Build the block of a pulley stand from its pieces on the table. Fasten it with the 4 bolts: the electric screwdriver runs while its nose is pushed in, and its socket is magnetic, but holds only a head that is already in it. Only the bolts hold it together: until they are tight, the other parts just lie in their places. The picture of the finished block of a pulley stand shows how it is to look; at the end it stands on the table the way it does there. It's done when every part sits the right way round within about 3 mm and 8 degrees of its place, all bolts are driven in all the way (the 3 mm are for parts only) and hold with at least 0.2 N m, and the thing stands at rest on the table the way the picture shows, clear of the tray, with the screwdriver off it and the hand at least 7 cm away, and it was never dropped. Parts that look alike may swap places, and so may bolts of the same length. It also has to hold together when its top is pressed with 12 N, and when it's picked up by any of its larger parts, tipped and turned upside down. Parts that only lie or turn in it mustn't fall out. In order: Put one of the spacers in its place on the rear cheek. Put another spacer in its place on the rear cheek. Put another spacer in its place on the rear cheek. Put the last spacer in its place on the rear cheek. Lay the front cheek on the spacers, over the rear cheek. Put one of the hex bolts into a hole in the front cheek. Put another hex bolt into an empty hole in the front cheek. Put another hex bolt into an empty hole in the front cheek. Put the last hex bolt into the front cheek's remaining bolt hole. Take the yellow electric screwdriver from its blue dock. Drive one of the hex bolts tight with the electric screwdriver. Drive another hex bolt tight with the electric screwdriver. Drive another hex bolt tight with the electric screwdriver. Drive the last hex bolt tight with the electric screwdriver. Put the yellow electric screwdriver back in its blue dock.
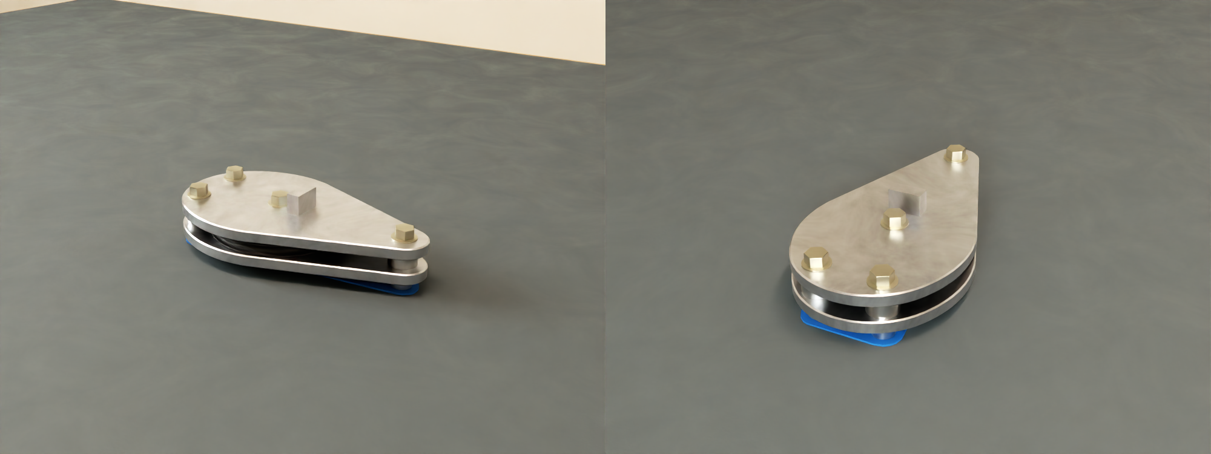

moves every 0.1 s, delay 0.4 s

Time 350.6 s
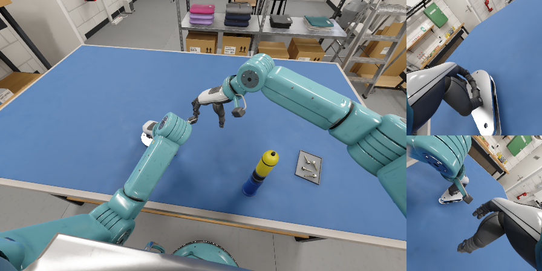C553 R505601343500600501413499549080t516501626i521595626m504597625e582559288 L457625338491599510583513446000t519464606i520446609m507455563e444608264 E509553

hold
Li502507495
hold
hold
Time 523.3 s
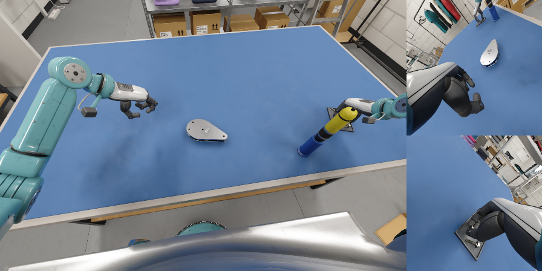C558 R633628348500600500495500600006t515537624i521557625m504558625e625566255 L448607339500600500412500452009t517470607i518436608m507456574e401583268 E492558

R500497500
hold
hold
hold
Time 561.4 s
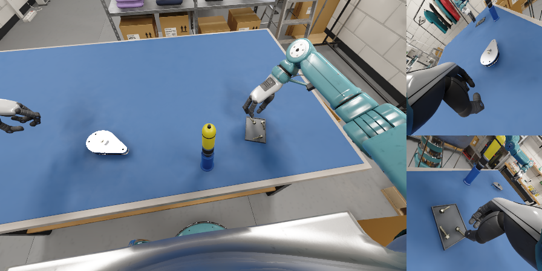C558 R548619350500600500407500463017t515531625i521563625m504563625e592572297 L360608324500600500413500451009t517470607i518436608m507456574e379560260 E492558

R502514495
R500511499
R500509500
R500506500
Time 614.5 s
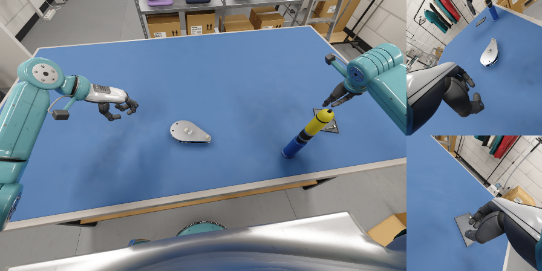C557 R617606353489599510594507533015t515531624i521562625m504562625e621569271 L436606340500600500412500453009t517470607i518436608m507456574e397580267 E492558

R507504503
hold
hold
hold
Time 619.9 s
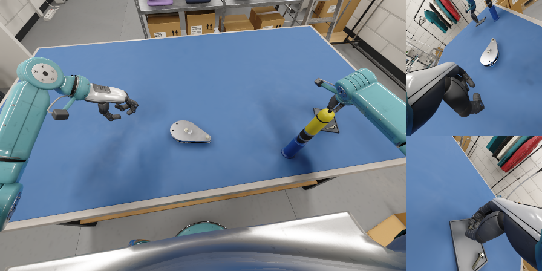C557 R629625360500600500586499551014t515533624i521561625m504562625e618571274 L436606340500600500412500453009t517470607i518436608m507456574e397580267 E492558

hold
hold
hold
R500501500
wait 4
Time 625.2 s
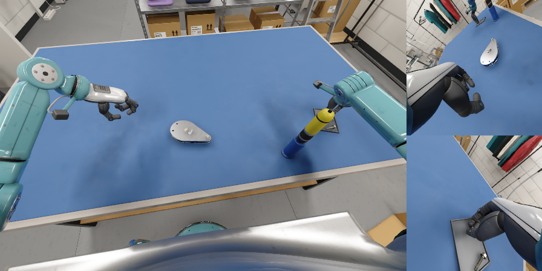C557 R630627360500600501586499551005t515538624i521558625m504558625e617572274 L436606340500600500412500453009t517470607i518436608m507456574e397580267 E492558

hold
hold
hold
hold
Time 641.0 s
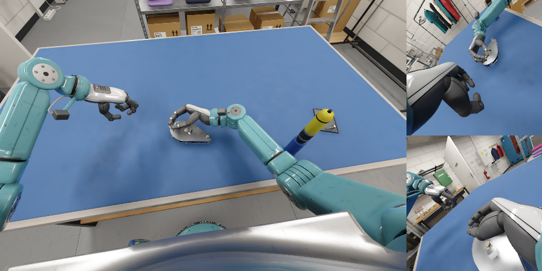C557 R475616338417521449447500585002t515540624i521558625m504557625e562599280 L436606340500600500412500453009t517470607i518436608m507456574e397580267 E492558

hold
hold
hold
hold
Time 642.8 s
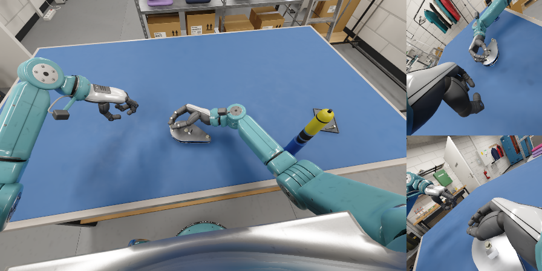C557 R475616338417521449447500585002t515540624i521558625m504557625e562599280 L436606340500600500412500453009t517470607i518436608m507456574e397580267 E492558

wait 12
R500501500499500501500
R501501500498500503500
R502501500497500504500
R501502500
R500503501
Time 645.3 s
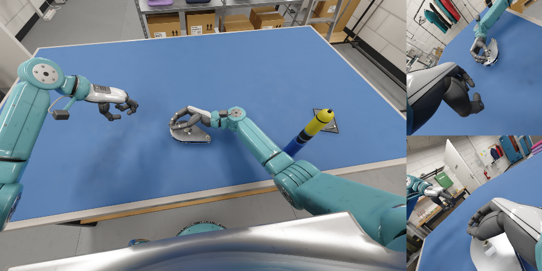C557 R476618338416516448447500585002t515540623i521558625m504556625e560599280 L436606340500600500412500453009t517470607i518436608m507456574e397580267 E492558

Rt500498500i500501500m500502500
Rt500493501i500504500m500505500
Rt500490501i500505500m500507500
Ri500504501
hold
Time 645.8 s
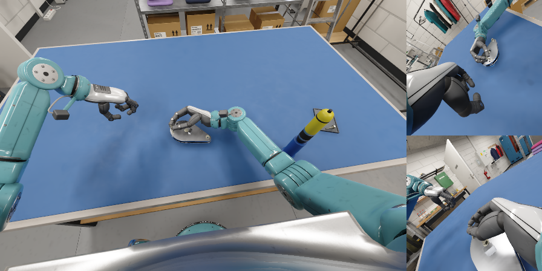C557 R476618338416516448447500585002t515540623i521558625m504556625e560599280 L436606340500600500412500453009t517470607i518436608m507456574e397580267 E492558

Rt500496500i500503500m500503500
Rt500493500i500506500m500506501
Rt500494500
hold
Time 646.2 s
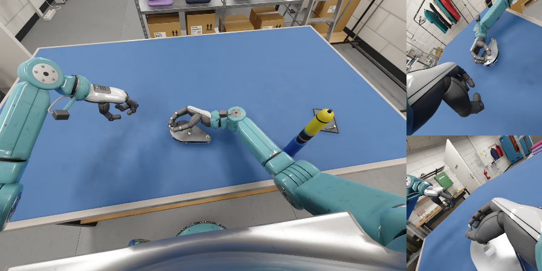C557 R476618338416516448447500585017t515531624i521563625m504563625e560599280 L436606340500600500412500453009t517470607i518436608m507456574e397580267 E492558

Rm500501500
hold
R500499500
R502494502
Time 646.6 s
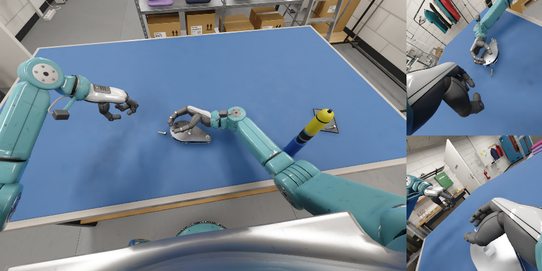C557 R476618338416516448447500585029t515525624i521569626m504569626e560599280 L436606340500600500412500453009t517470607i518436608m507456574e397580267 E492558

R505489504
R507486504
R506487503
R503491501
hold
R500500500
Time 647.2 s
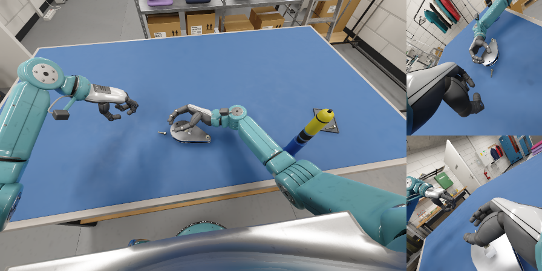C557 R477615339416516448447500585030t515524624i521569626m504569626e562598281 L436606340500600500412500453009t517470607i518436608m507456574e397580267 E492558

hold
hold
hold
hold
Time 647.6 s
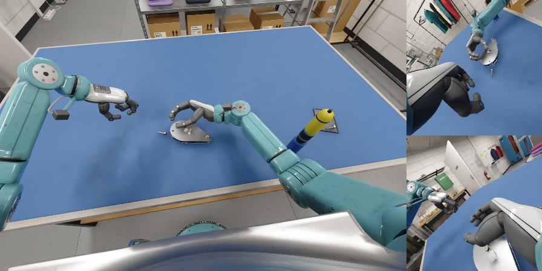C557 R478612340416516448447500585030t515524624i521569626m504569626e564598281 L436606340500600500412500453009t517470607i518436608m507456574e397580267 E492558

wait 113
Lt501501501i500498503m499500501
Lt501508509i499489512m499499513
Lt501521517i500474518m498485536
Lt499533515i502465512m498453546
Lt498531507i505473503m499442534
Lt498520500m500455513
Lt498509498i502496499m500479501
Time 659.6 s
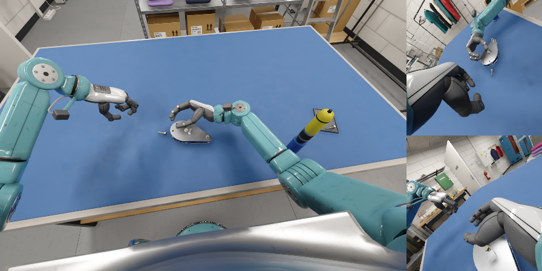C557 R478612340416516448447500585030t515524624i521569626m504569626e563598281 L436606340500600500412500453014t518473610i517432613m506457578e397580267 E492558

Lm500492500
Lm500497500
hold
hold
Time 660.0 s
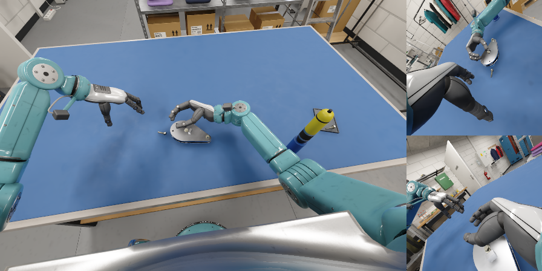C557 R478612340416516448447500585030t515524624i521569626m504569626e563598281 L436606340500600500412500453095t516509624i521396625m504401626e397580267 E492558

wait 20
R500498500 Lt500498501i500502501m500503500
R500493500
R500488500
R498484502
R493483506501499497500
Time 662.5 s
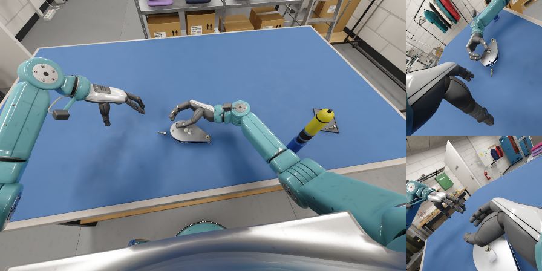C557 R478612340416516448447500585030t515524624i521569626m504569626e563598281 L436606340500600500412500453096t515512623i521395624m504394626e397580267 E492558

R485483513503496490500
R477485520504494482500
R470484527506492477500
R470483528508492475500
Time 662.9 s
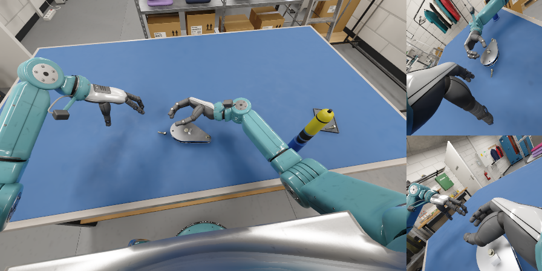C557 R478607340416516448447500585030t515524624i521569626m504569626e565598281 L436606340500600500412500453096t515510624i521397625m504397626e397580267 E492558

R477483522511494475500
R486486515514496476500
R491487511516496477500
R494487509517497477500 L501500500t500496501i500504501m500503500
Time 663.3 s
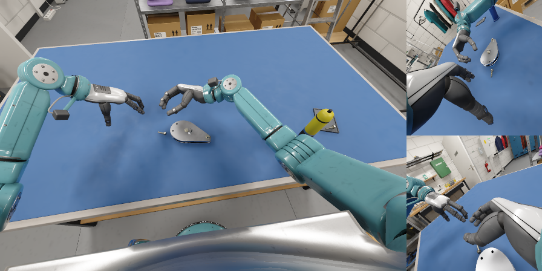C557 R469602348426536443441508581030t515524624i521569626m504569626e559587296 L436606340500600500412500453096t515510624i521397625m504397626e397580267 E492558

R499488506517498478500 L503502500500497500500t500495501i500503501m500501500
R504489503518498478500 L506503500500495500500t500488503i500508502m500503500
R509490500518498479500e504480509 L509504500500493500500t500479503i500513502m500506500
R513490497519498479500 L511504500500491500500t500481502i500512502m500506500
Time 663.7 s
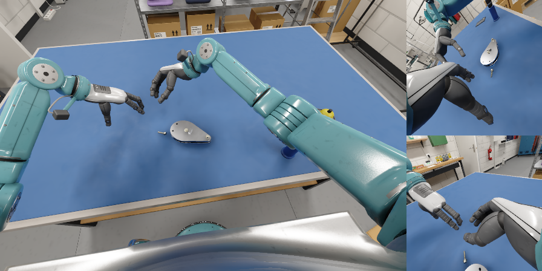C557 R463597355449568447439515578030t515524624i521569626m504569626e550569308 L436606340500600500412500453096t515510624i521397625m504397626e397580267 E492558

R520492496519498479500 L511505500500490500500t501478500i500514501m500508500
R527494495519498479500 L511505500501490500500t500489499i500508500
R535497495519498480500 L511505500500491500500t501488498i500508499m500506500
R541500494517497482500 L512505499500491500500t500497498i500503499
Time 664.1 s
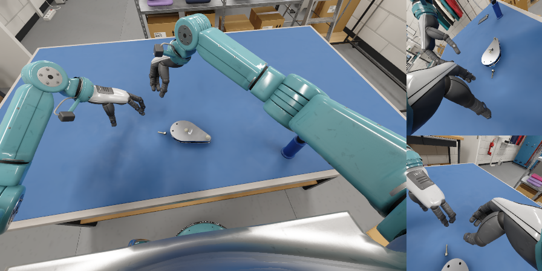C557 R465593358476591467442514580030t515524624i521569626m504569626e549560312 L438607340500600500415500447079t515497627i521406627m504401626e398581266 E492558

R548502497512495488500 L512504499500491500500t501478491i500521494m500522498
R553505500508492493500 L512505499500490500500t501478492i500524494m500526497
R556507504505490497500e556502493 L511505500500490500500t501479492i500521494m500521497
R555508506501489500500 L513506500501489500500t501488495i499512496m500512498
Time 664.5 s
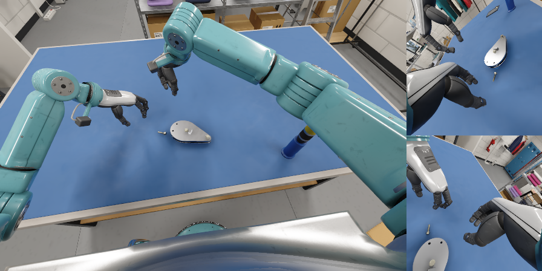C557 R478590357506600494443509582030t515524624i521569626m504569626e556555314 L443609340500600500423500436047t516477626i521420628m504409626e400584264 E492558

R555511508496486504500 L518509500500485500500t501491497i499508498m500508499
R554512509493484508500 L523510500500481500500t501493498
R552512511492484510500 L525511500500478500500i500508498m500503500
R544510511493486510500 L524510499501479500500t499517506i501493503m500496503
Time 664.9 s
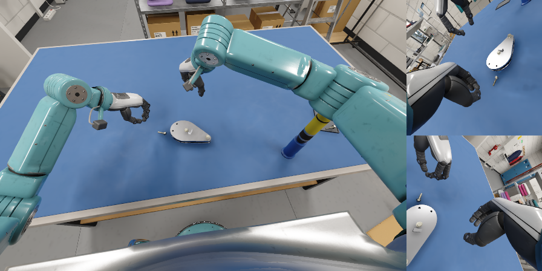C557 R499592357518598510436504577030t515524624i521569626m504569626e575556313 L448611340500600500433500426001t517454618i521443622m504434623e402587263 E492558

R531507508495490507500 L518508499500484500500
R519505505497494504500 L511505499500490500500
hold
L501501500
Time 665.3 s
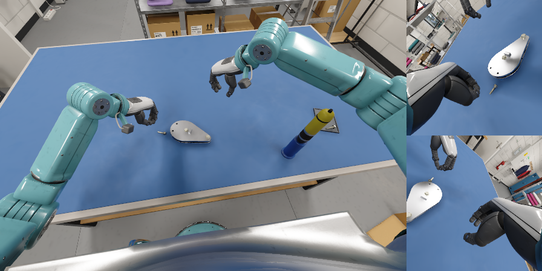C558 R519600358507600505420502560030t515524624i521569626m504569626e596561303 L455619336501600500456500410000t516453619i520444623m504442622e410596257 E492558

hold
hold
R500500500
hold
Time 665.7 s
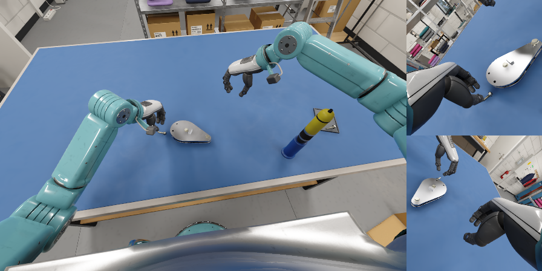C558 R529603360499600501414499551030t515524624i521569626m504569626e602562300 L461621336501600500471500404017t515469624i521437626m504437625e416600257 E492558

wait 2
L503504499
L506509498
L508515497500501501500
L509518497
L508517498500501500500
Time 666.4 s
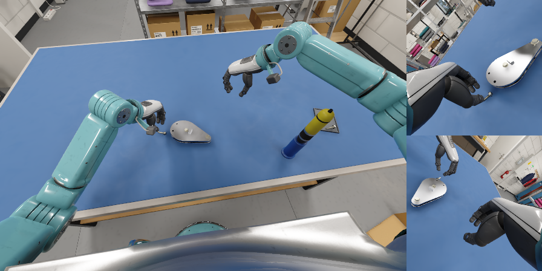C558 R532603362499600500414499552030t515524624i521569626m504569626e604562302 L464622339501600500471500404017t515469625i521437626m504437625e419600260 E492558

L505513499
L502510499
L500508499
L500505499
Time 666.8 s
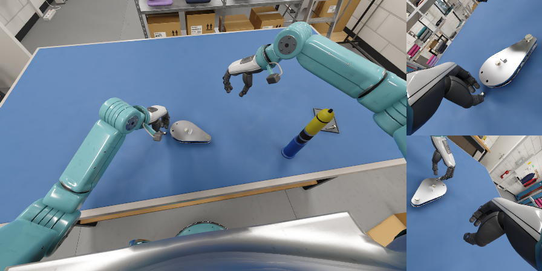C558 R528602360499600500414499551030t515524624i521569626m504569626e601562300 L464628335500600500470500405017t515469625i521437626m504437625e418601255 E492558

L500502500
hold
hold
hold
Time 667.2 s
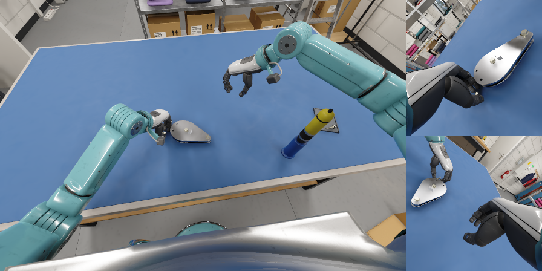C558 R528602360499600500414499551030t515524624i521569626m504569626e602562300 L465632335500600500470500405017t515469625i521437626m504437625e419602254 E492558

Lt500499500
L500501501
L500502501
L499502501
Lt500498499
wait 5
L500501499t500498500i500504500m500503500
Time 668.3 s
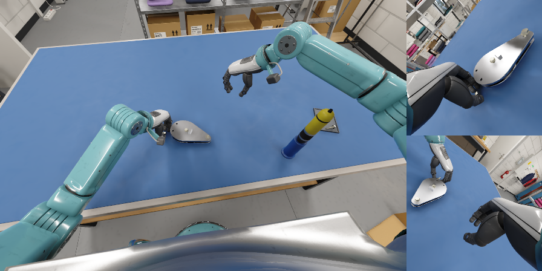C557 R530599362499600500415499553030t515524624i521569626m504569626e602558300 L466628338500600500468500405017t515469624i521437626m504437625e418599258 E492558

Lt500497500i500505500m500505500
Lt500497500m500505500
Lt500497500i500504499
Lt500497500i500507499m500505500
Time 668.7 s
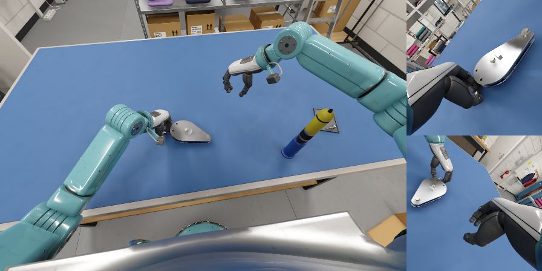C557 R530599362499600501415499553030t515524624i521569626m504569626e602558300 L466628338500600500468500405016t515469624i521438626m504437625e418599258 E492558

Lt500497500m500505500
Lt499501500i500506500m500501500
L500502499t500497499i499501499m500501499
L500503499t500496499
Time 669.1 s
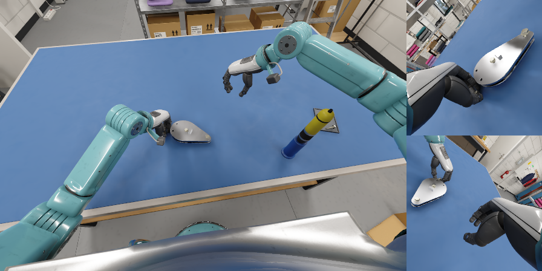C557 R530599362499600500415499553030t515524624i521569626m504569626e602558300 L466628338500600500468500405009t516465624i521441626m504442625e418599257 E492558

Lt500494499i499502499m500503499
L500503499t500495499
Li500503499
hold
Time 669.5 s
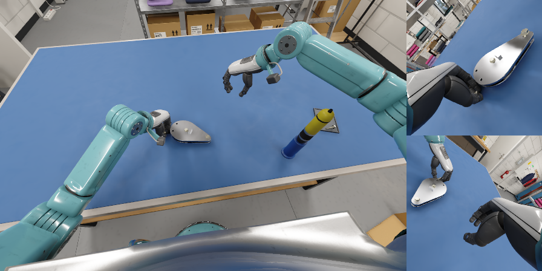C557 R530599362499600501415499553030t515524624i521569626m504569626e602558300 L466628338500600500468500405006t515465624i521445626m504444625e418599257 E492558

hold
hold
hold
hold
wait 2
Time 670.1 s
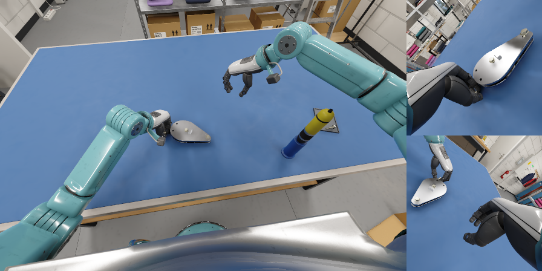C557 R530599362499600501415499553030t515524624i521569626m504569626e602558300 L466628338500600500468500405005t515464624i521445625m504444626e418599257 E492558

hold
Li500501500
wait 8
R500500500
hold
hold
hold
hold
hold
hold
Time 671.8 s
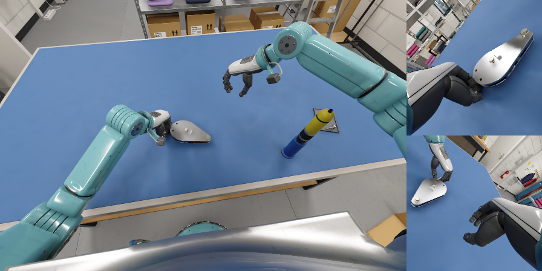C557 R530599362499600501415499553030t515524624i521569626m504569626e602558300 L466628338500600500468500405005t515464624i521445625m504444626e418599257 E492558

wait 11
L500502500
L500501500
hold
L499500500
L499499500
L499498500
L499497500
L498495501
L497494501
L497493501
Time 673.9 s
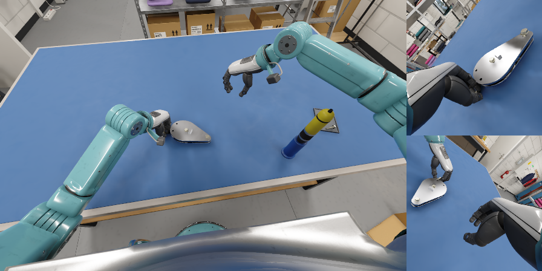C558 R528602360499600500414499551030t515524624i521569626m504569626e602562300 L465632335500600500470500405005t515464624i521445626m504444626e419602253 E492558

L498492501
L498489501
L498487501
L498487501
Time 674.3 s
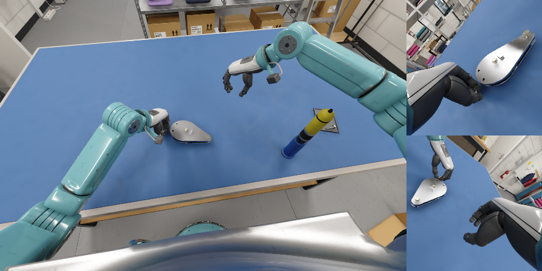C558 R528602360499600500414499551030t515524624i521569626m504569626e602562300 L464630335500600500470500405005t515464624i521445626m504444626e418602254 E492558

L499488500
L499492500
hold
hold
